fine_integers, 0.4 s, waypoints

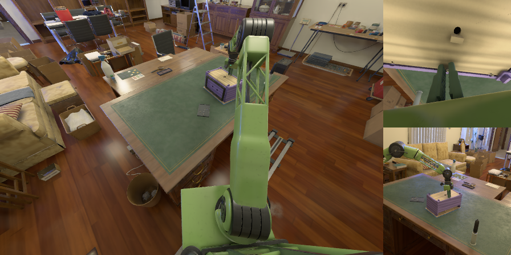R 1087 -255 155, 15 -14 -98, 62 79 -2, 9. Base. Head -5 50. Camera 16 188 737, 64 -6 -77, -9 -100 0
108652,-25474,15530,9589,27935,-1186,910,0,0,0,-878,8741

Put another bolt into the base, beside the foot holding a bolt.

108653,-25502,16254,9598,27948,-1170,1005,5,-8,-4,-886,8741
